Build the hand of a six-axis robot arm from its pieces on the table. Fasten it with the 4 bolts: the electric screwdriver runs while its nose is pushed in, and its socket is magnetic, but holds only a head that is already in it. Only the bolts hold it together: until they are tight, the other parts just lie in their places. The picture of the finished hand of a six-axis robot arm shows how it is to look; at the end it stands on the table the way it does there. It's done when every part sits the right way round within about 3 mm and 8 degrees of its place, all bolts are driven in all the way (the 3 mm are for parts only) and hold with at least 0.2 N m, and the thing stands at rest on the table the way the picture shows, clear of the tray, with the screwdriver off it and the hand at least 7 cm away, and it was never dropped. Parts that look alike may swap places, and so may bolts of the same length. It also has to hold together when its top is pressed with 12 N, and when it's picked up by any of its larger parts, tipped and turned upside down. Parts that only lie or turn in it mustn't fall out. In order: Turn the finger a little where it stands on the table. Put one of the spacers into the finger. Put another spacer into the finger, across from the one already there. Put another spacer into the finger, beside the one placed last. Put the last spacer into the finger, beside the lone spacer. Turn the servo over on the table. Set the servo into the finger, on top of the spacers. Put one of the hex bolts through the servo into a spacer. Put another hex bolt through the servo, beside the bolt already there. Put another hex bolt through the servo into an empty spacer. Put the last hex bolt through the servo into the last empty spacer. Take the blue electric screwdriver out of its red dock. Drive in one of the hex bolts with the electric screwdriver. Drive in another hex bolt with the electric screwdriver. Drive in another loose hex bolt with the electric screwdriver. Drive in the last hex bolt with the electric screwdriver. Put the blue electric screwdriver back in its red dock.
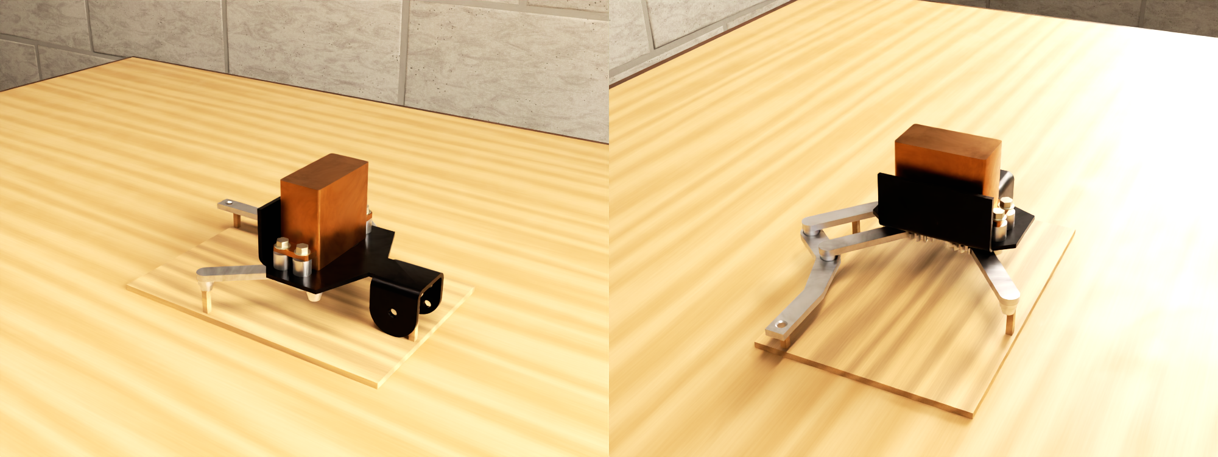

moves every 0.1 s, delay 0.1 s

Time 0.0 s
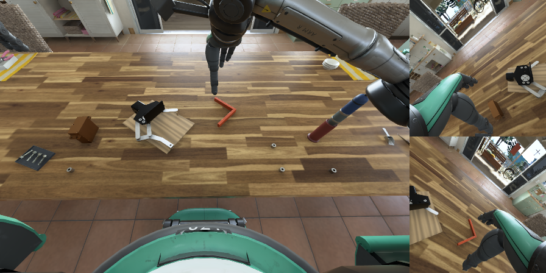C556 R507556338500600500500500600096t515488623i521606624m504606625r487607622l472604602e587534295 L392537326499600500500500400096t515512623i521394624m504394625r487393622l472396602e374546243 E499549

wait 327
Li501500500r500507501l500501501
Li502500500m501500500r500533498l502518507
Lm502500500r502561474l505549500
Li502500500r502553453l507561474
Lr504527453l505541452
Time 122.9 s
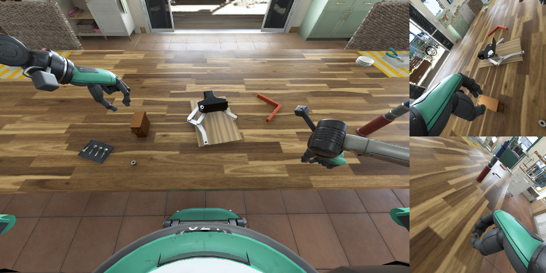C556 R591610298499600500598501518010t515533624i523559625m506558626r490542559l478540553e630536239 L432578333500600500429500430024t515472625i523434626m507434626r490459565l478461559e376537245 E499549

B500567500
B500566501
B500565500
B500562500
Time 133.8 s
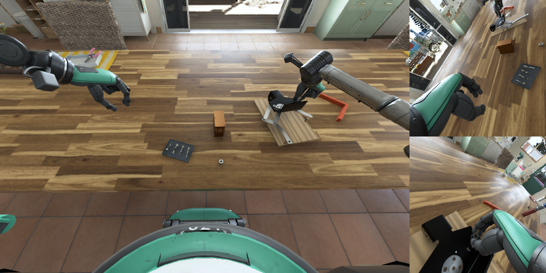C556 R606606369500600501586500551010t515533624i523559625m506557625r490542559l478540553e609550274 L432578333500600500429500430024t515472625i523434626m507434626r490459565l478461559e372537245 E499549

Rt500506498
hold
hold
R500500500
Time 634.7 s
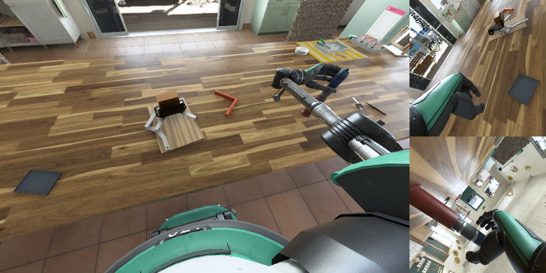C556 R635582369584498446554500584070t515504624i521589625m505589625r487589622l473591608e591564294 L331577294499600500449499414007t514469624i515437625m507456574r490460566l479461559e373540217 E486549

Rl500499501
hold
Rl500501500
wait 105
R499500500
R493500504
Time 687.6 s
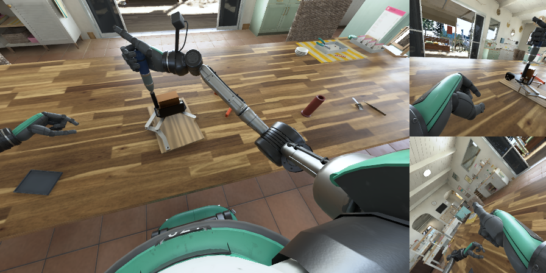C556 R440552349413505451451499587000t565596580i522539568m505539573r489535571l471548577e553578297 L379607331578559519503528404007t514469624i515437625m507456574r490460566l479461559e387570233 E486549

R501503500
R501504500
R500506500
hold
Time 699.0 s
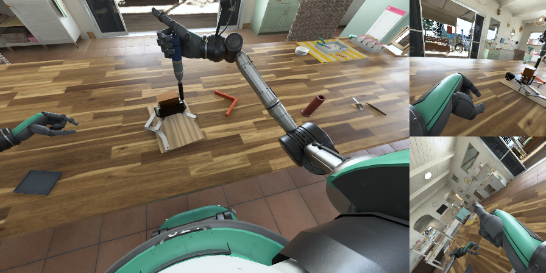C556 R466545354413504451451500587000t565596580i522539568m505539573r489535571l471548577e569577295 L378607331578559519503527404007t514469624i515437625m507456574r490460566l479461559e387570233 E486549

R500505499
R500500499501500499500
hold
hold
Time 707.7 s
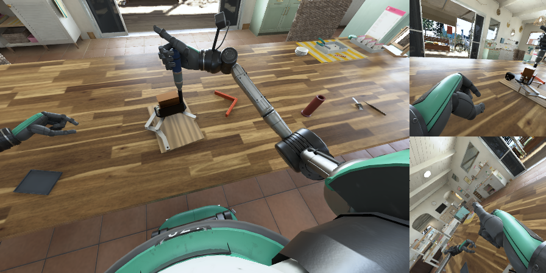C556 R465553355413506451451499587000t565595580i522537567m505538572r489534569l471548577e567580293 L378607331578559519503528404007t514469624i515437625m507456574r490460566l479461559e387570233 E486549

hold
R500505501i500502496m500502495r500502495l500499499
Rm500502494
hold
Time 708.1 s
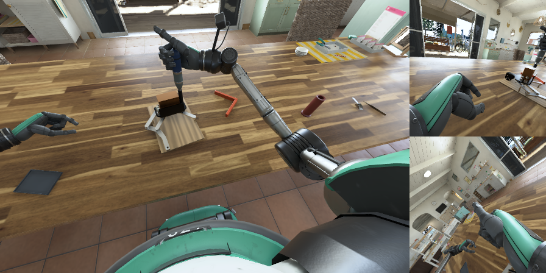C556 R465554355413506451451499587000t565595580i522537566m505537572r489533569l471547577e567580293 L378607331578559519503528404007t514469624i515437625m507456574r490460566l479461559e387570233 E486549

Rl500499498
hold
hold
hold
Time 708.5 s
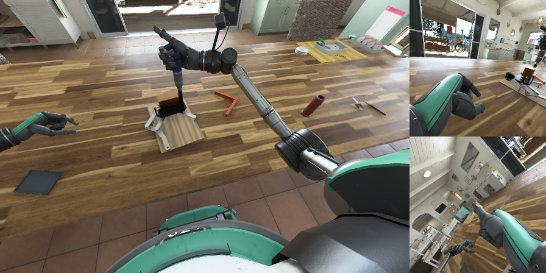C556 R465554355413506451451499587000t565595580i522536566m505537571r489533568l471546576e567580293 L378607331578559519503528404007t514469624i515437625m507456574r490460566l479461559e387570233 E486549

Re468521483
hold
R500507501
hold
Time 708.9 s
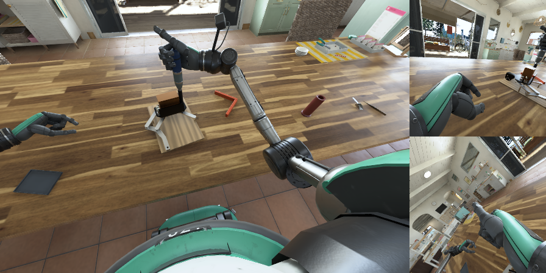C556 R465554355413506451451499587000t565595580i522536566m505537571r489533568l471546576e559585290 L379607331578559519503528404007t514469624i515437625m507456574r490460566l479461559e387570233 E486549

hold
hold
Ri500502496
hold
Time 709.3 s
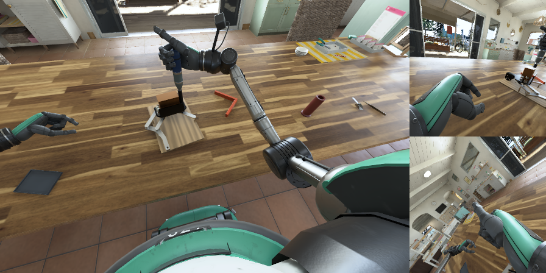C556 R465554355413506451451499587000t565595580i522536566m505537571r489533568l471546576e559584290 L378607331578559519503528404007t514469624i515437625m507456574r490460566l479461559e387570233 E486549

R501505501
hold
hold
hold
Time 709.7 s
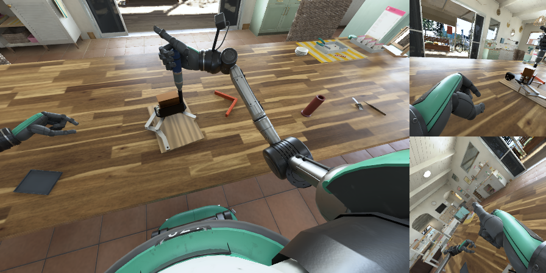C556 R465554355413506451451499587000t565595580i522536566m505537571r489533568l471546576e559584290 L378607331578559519503528404007t514469624i515437625m507456574r490460566l479461559e387570233 E486549

hold
hold
hold
R501503501
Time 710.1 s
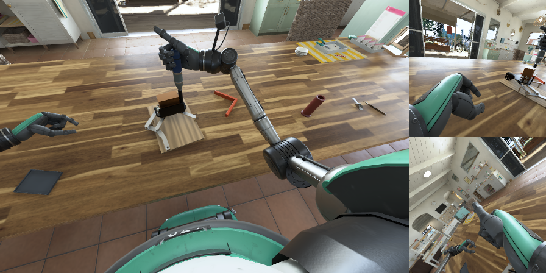C556 R465554355413506451451499587000t565595580i522536566m505537571r489533568l471546576e559584290 L378607331578559519503528404007t514469624i515437625m507456574r490460566l479461559e387570233 E486549

R501497501
R501488501
R502478501
R502464500
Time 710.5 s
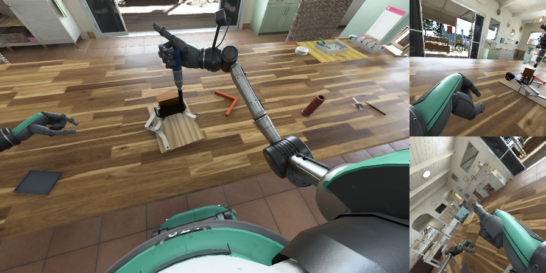C556 R465551355413505451451500587000t565595580i522536566m505537571r489533568l471546576e559584290 L379607331578559519503527404007t514469624i515437625m507456574r490460566l479461559e387570232 E486549

R501456499
R494457497
R477470493r500502495
R460485489501500500500
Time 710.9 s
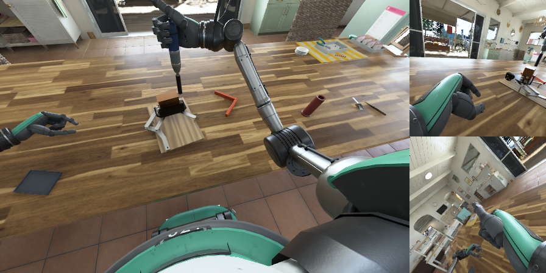C556 R464535355413505451451500587000t565595580i522536566m505537571r489533568l471546576e559579296 L378607331578559519503528404007t514469624i515437625m507456574r490460566l479461559e387570233 E486549

R450495487e482491508
R450500487e487489509
R457509488e493490508
R468519491e499494505
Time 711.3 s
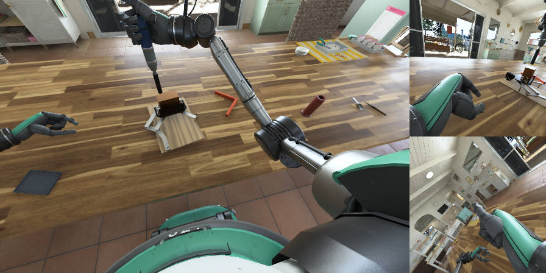C556 R445533350413504451451499587000t565595580i522536566m505537571r489533568l471546576e552575299 L379607331578559519503528404007t514469624i515437625m507456574r490460566l479461559e387570233 E486549

R485531496501501499500e506502499
R498535501
R503530502
R503518501
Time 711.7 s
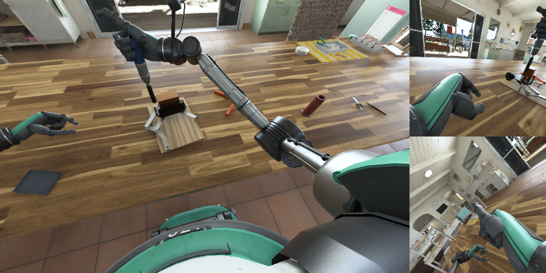C556 R439545349413505451451498587000t565595580i522536566m505537571r489533568l471546576e552575299 L379607331578559519503528404007t514469624i515437625m507456574r490460566l479461559e387570232 E486549

hold
R501502499
hold
hold
hold
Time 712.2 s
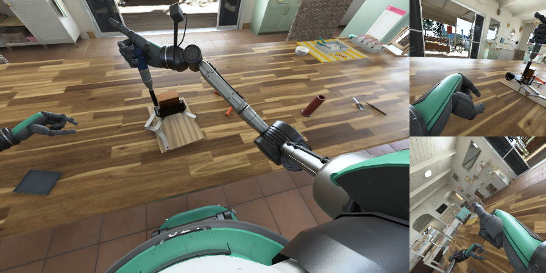C556 R439549349413505451451498587000t565595580i522536566m505537571r489533568l471546576e552577297 L378607331578559519503528404007t514469624i515437625m507456574r490460566l479461559e387570232 E486549

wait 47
R500500500
R500502500
R500503500
R500503500
R500503500
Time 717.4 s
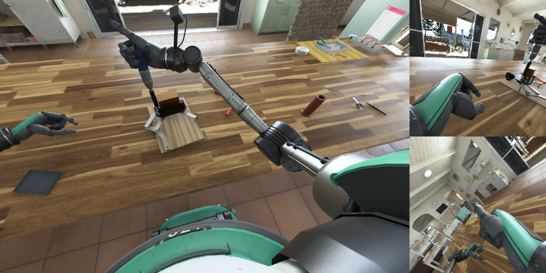C556 R439550349413505451451499587000t565595580i522536566m505537571r489533568l471546576e552577297 L379607331578559519503527404007t514469624i515437625m507456574r490460566l479461559e387570232 E486549

R500503499
R500503499
R500503499
R501504500
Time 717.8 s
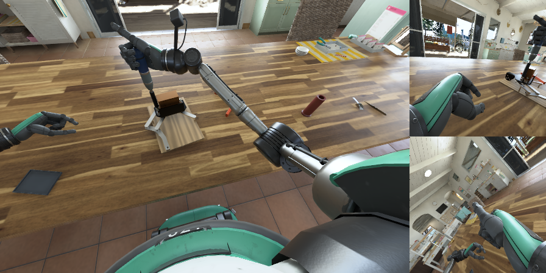C556 R439551349413505451451498587000t565595580i522536566m505537571r489533568l471546576e552578296 L379607331578559519503528404007t514469624i515437625m507456574r490460566l479461559e387570232 E486549

R501505500
R500505501
R500505501
R500505500
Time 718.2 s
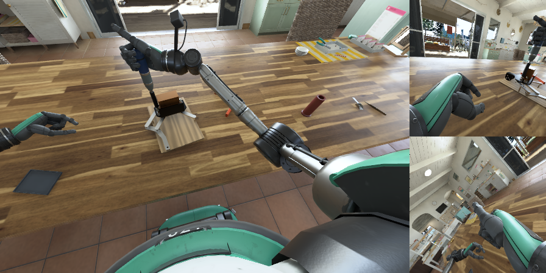C556 R439551349413506451451498587000t565595580i522536566m505537571r489533568l471546576e552578296 L378607331578559519503528404007t514469624i515437625m507456574r490460566l479461559e387570233 E486549

R501504500i500502496
R500503500
R500504500
R500504500
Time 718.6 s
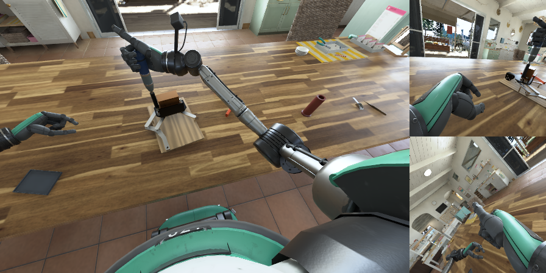C556 R439552349413506451451498587000t565595580i522536566m505537571r489533568l471546576e552578296 L379607331578559519503528404007t514469624i515437625m507456574r490460566l479461559e387570233 E486549

hold
hold
Ri500502496r500502495
hold
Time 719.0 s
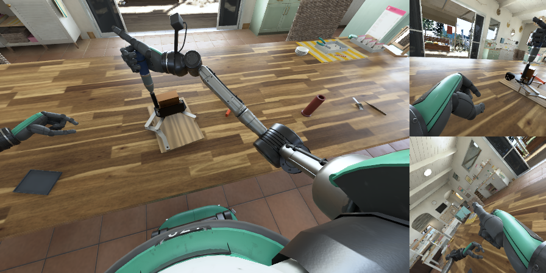C556 R439553349413506451451498587000t565595580i522536566m505537571r489532568l471546576e552578296 L378607331578559519503528404007t514469624i515437625m507456574r490460566l479461559e387570233 E486549

Ri500502496e486511487
Ri500502496m500503494r500502495
R500505500i500502495l500499498
hold
